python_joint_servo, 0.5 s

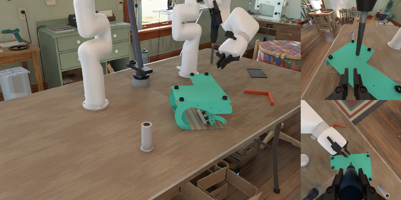R joints 22 -4 18 95 6 69 -12, 455 28 429, 22 28 -94, 78 -63 0, 34. L joints 18 -5 -9 138 77 60 -126, 467 91 230, 9 -87 -48, -99 -11 0, 11. Camera 1173 -911 616, -69 58 -43, 64 77 0
right.servo_j([0.383, -0.070, 0.311, 1.658, 0.098, 1.198, -0.216])
right.gripper.move(0.034)
left.servo_j([0.315, -0.093, -0.156, 2.417, 1.340, 1.044, -2.196])
left.gripper.move(0.011)

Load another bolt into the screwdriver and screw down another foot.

right.servo_j([0.307, -0.223, 0.179, 1.833, 0.193, 1.201, -0.445])
right.gripper.move(0.020)
left.servo_j([0.317, -0.222, -0.075, 2.476, 1.280, 0.682, -1.882])
